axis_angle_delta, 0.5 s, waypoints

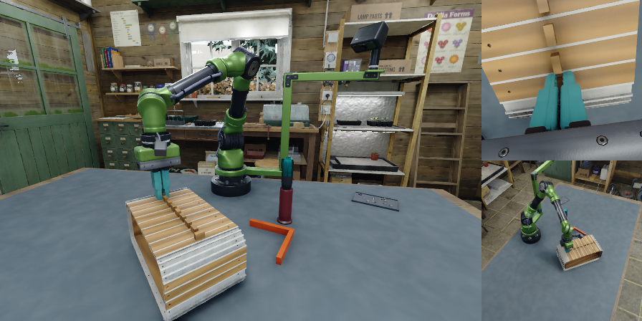R 384 -93 138, 1 1 -100, 72 -69 0, 7. Camera 864 198 366, -95 -17 -26, -18 98 0

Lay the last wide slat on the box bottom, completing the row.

position: 0.1 0.1 -0.3; rotation: -0.89 0.46 -0.05 0.8; gripper: 2.2
